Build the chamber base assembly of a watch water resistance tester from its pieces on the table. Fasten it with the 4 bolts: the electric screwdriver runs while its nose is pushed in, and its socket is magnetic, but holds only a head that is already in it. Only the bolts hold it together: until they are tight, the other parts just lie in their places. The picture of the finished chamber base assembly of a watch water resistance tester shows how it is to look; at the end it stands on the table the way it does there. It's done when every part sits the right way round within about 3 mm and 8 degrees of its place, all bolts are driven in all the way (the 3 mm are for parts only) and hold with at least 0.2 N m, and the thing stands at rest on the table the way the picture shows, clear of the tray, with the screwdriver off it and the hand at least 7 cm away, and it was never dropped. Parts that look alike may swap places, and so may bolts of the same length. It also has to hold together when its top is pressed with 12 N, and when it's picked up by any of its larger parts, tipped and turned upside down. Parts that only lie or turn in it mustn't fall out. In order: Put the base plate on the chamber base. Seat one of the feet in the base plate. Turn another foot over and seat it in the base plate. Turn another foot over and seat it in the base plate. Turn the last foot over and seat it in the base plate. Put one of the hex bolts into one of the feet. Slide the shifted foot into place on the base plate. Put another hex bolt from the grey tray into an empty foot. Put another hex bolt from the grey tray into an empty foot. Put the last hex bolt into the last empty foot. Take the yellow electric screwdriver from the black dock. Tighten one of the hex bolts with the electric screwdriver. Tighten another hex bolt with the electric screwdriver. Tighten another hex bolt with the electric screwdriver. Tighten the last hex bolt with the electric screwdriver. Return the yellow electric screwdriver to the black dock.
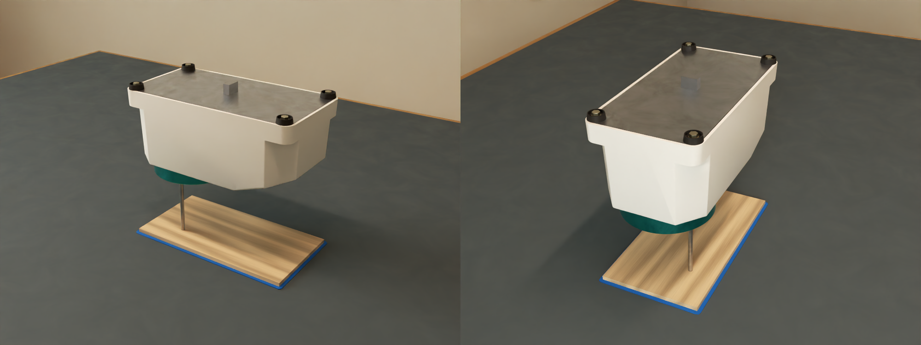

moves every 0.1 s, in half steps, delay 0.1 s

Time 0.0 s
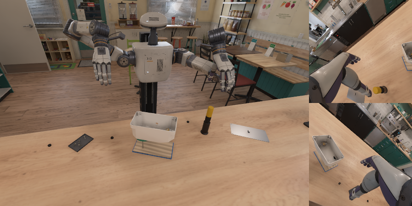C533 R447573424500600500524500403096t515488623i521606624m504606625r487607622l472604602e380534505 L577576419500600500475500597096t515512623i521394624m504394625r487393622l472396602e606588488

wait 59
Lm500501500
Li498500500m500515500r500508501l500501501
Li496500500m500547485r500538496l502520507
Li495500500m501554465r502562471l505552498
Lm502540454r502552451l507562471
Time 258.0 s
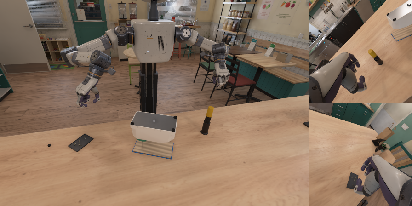C533 R421602404499600499433499426017t517524606i517569608m507543574r490540566l479539560e377563482 L598601463500600499493501600018t517476607i517430608m506457574r490460566l479461559e635572559

R406532497500520500500
R415548497500520500500
R418562497500522500500
R425572498500520500500
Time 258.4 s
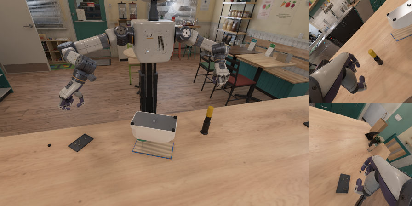C533 R404608404500600500424499435017t517524606i517569608m507543574r490540566l479539560e373560488 L598601463500600499493501600018t517476607i517430608m506457574r490460566l479461559e635572559

R427578497500520502500
R431580497500520502500
R431582497498520500500
R429582497498520500500
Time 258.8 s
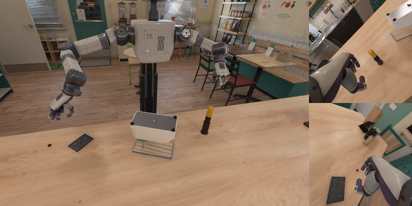C533 R388624403499600500415499447017t517524606i517569608m507543574r490540566l479539560e372562490 L598601463500600499493501600018t517476607i517430608m506457574r490460566l479461559e635572559

R429580499500520500500e507520495
R429580499500520500500
R429578497498520502500
R433578496498518502500
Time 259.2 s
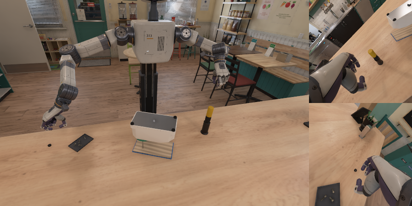C533 R373641402500600500408500460017t517524606i517569608m507543574r490540566l479539560e374567489 L598601463500600499493501600018t517476607i517430608m506457574r490460566l479461559e635572558

R441574497500518500500
R451566498500514500500
R461558498498512500500
R473544498498508502500
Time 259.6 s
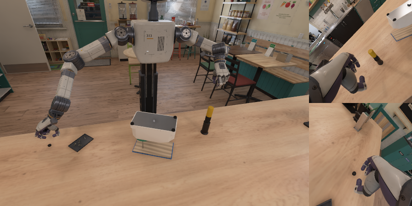C533 R360657402500600500404500471017t517524606i517569608m507543574r490540566l479539560e379575486 L598601463500600499493501600018t517476607i517430608m506457574r490460566l479461559e635572558

R486532498
R496520499
R500510500500500500500
R500504502
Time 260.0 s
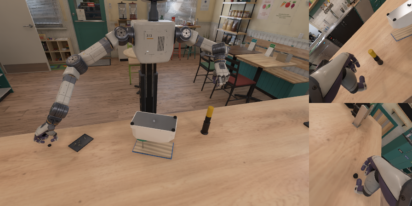C533 R356664402499600500403499475017t517524606i517569608m507543574r490540566l479539560e383580484 L598601463500600499493501600018t517476607i517430608m506457574r490460566l479461559e635572558

hold
hold
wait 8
R500502500
R502504498
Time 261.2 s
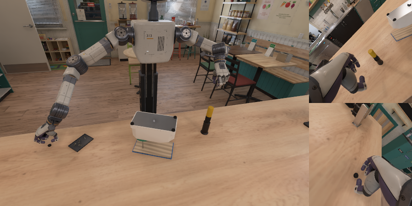C533 R356665402499600500403499475017t517524606i517569608m507543574r490540566l479539560e383580484 L598601463500600499493501600018t517476607i517430608m506457574r490460566l479461559e635572558

R502508498
R502510498
R502510498
R501510496
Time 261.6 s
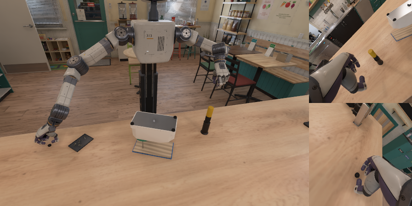C533 R356666402499600500403499475017t517524606i517569608m507543574r490540566l479539560e384581483 L598601463500600499493501600018t517476607i517430608m506457574r490460566l479461559e635572558

R501510496
R502512498
R500510500
R500508500
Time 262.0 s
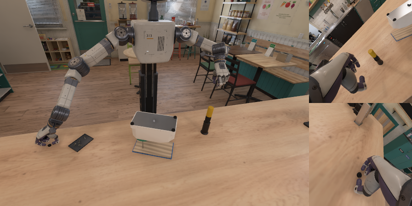C533 R356669401499600500403499475017t517524606i517569608m507543574r490540566l479539560e386583482 L598601463500600499493501600018t517476607i517430608m506457574r490460566l479461559e635572558

R500508500
R500506500
R500506500
R500506500
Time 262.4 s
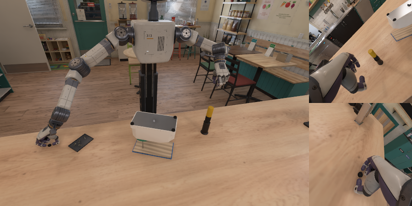C533 R356670401499600500403499475017t517524606i517569607m507543574r490540566l479539560e386584481 L598601463500600499493501600018t517476607i517430608m506457574r490460566l479461559e635572558

hold
R500500500t500500501
hold
hold
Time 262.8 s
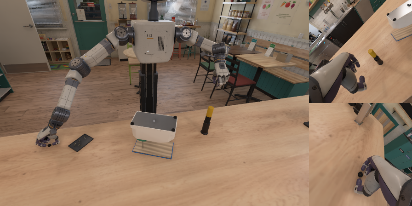C533 R356670401499600500403499475017t517524606i517569607m507543574r490540566l479539560e386584481 L598601463500600499493501600018t517476607i517430608m506457574r490460566l479461559e635572558

Ri500501501
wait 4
Rt501505500i500495500
hold
Ri501495500
Ri501495500
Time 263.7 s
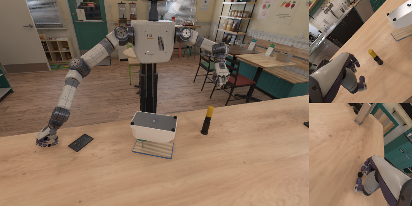C533 R356670401499600500403499475012t517528607i517566608m507543574r490540566l479539560e386584481 L598601463500600499493501600018t517476607i517430608m506457574r490460566l479461559e635572558

Rt500501500i501495500
Rt500502500i500495500
Rt500503500i500495500
Rt500500499i500499500
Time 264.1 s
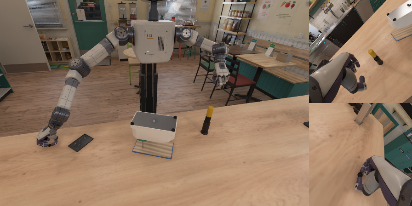C533 R356670401499600500403499475007t518530607i518560608m507543574r490540566l479539560e386584481 L598601463500600499493501600018t517476607i517430608m506457574r490460566l479461559e635572558

Rt500502499i500498499m500500499r500500498l500500499
Rt500502498m500500497r500500497l500500497
Rt500503499i500497499r500500497
Rm500500497r500500497l501500497
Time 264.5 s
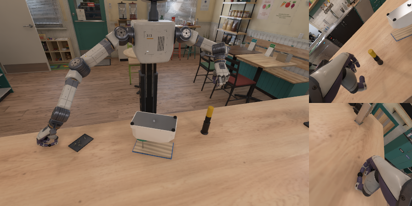C533 R356670401499600500403499475005t518531606i518560608m507544571r490540564l479539557e386584481 L598601463500600499493501600018t517476607i517430608m506457574r490460566l479461559e635572558

R500502500m500500497r500500497l501501498
Ri501496498m500500497l500501498
Rm500500497r500501498
Rl500501499
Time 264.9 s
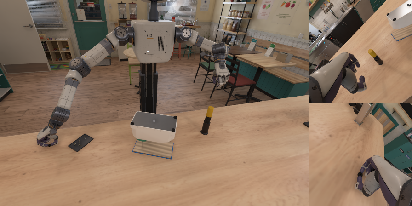C533 R356670401499600500403499475005t518532606i518560607m507544567r490541560l479540554e386584482 L598601463500600499493501600018t517476607i517430608m506457574r490460566l479461559e635572558

hold
Rr500501499l500500499
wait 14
R500502500 L498496498498500502500t500501500i499499500
R500498500 L493490495495504505500
R500492500 L486478490490508512500
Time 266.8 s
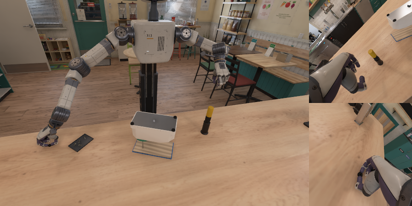C533 R356670401499600500403499475005t518532606i518560607m507544567r490542559l479540553e386584482 L597600463499600498493501600018t517476607i517430608m506457574r490460566l479461559e635572559

R502484500 L477466485485512521500
R506472501500498498500 L468454479478516530500
R517458503499498494500 L461444472471520537500
R525446504496496490500 L452438467466524542500
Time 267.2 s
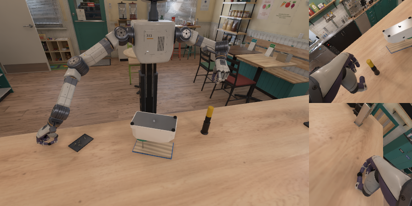C533 R358664401501600499403501474005t518532606i519559607m507544567r490542559l479540553e382580484 L590591458478596484504517598019t517477607i517429608m506457574r490460566l479461559e636571562

R537438504496492485500 L443442460463526546500
R546430507495490481500 L438454455461526549500
R556422507495490479500 L433470450461526549500
R562420510494488477500 L429488446461526549500
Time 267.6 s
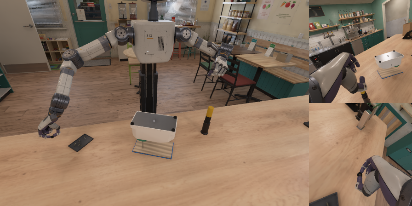C533 R366652402511599496405509469004t518532606i519559607m507544567r490542559l479540553e376573489 L578580449448580469511542590019t517477607i517429608m506457574r490460566l479461559e633579559

R566418510494488475500 L422504443461526549500
R566416510496488472500 L418520440461526549500
R564416508496486472500 L420532440461526549500
R564418508494486473500 L422542441463526546500
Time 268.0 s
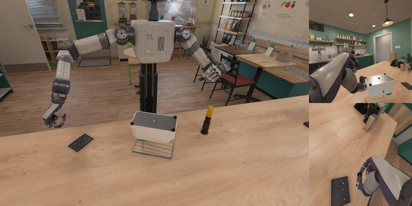C533 R381634404529596494411524460004t518532606i519559607m507544567r490542559l479540553e369562495 L560581437419546465507568573019t517477607i517429608m506457574r490460566l479461559e614605547

R564420510494488475500 L427544447466524542500
R566418510494488475500 L430542454469520535500
R566418508494486473500 L438534465476514528500e408516444
R570422505492486473500 L447524474483510519500e449502459
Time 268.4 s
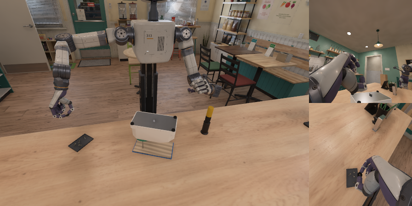C533 R397615407548588493422538450004t518532606i519559607m507544567r490542559l479540553e365549500 L543589426404510473494585553019t517477607i517429608m506457574r490460566l479461559e579622528

R574432507492488473500 L456516481491506509500
R580446510494488475500 L463508486497502505500
R586462509494488475500 L470504493
R594476507494488475500 L479502495500500500500
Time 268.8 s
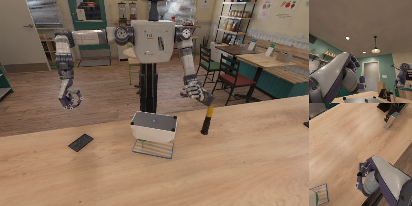C533 R412604408561579493433547442004t518532606i519559607m507544567r490542559l479540553e365546502 L536591423403503475491587549019t517477607i517429608m506457574r490460566l479461559e574621524

R601490510494488473500 L485500496
R605498514492486473500 L491500497
R605504514492486475500
R603504514494488475500
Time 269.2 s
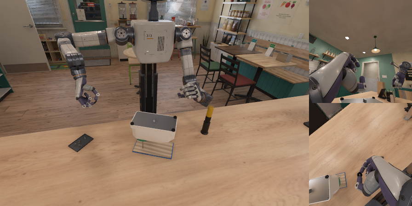C533 R437601411577564496451556433004t518532606i519559607m507544567r490542559l479540553e366551499 L533591423403504475491587549019t517477607i517429608m506457574r490460566l479461559e572622524

R603504512494488475500e512538476
R605504512494488475500
R605502512492488475500
R606502516492488475500
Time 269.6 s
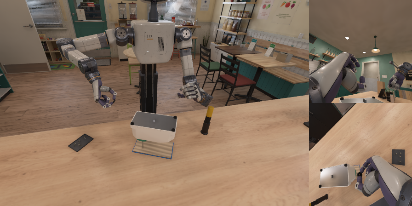C533 R459601414587549501467560427004t518532606i519559607m507544567r490542559l479540553e369560494 L533591422403504475491586549019t517477607i517429608m506457574r490460566l479461559e572622524

R605500514494488477500
R605496514494488477500
R607492511492488475500
R603490510492488475500
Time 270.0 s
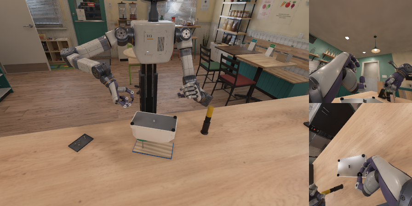C533 R479600417593535506482560422004t518532606i519559607m507544567r490542559l479540553e375570488 L533591423403504475491586549019t517477607i517429608m506457574r490460566l479461559e572622524

R605488512494488475500
R603484512494488475500
R603482512492488475500
R603482512492488475500
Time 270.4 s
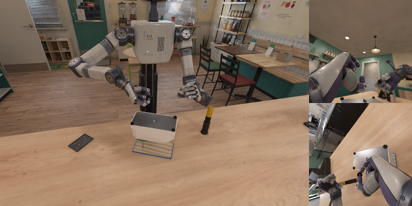C533 R501597419597518514501558419004t518532606i519559607m507544567r490542559l479540553e385583482 L533591423403504475491586549019t517477607i517429608m506457574r490460566l479461559e572622524

R601486510494490477500
R593486510495490479500
R578488508495492483500
R562490506496494486500i500497499
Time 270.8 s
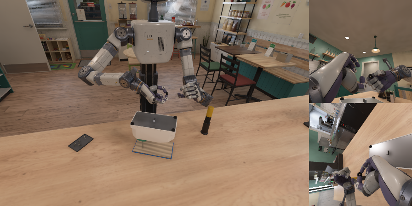C533 R522593422598503522517553417004t518532606i519559607m507544567r490542559l479540553e400594476 L533591423403504475491586549019t517477607i517429608m506457574r490460566l479461559e572622524

R543494505496496490500
R525496502499498494500
R511498502
R502500500500500498500
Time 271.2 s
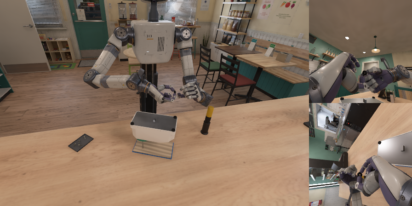C533 R530591423597497524522550416004t518532606i518559608m507544567r490542559l479540553e408599474 L533591423403504475491586549019t517477607i517429608m506457574r490460566l479461559e572622524

hold
hold
hold
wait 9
L496500499500500502500
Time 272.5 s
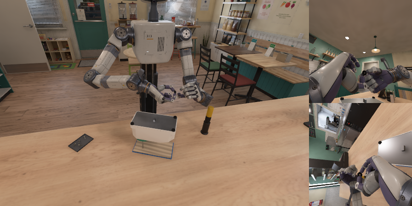C533 R530592423597497524523550416004t518532606i518559608m507544567r490542559l479540553e408599474 L533591423403504475491586549019t517477607i517429608m506457574r490460566l479461559e572622524

L491502497499502504500
L486502498499502504500e489494496
L481500497499502504500
L481500497499500504500
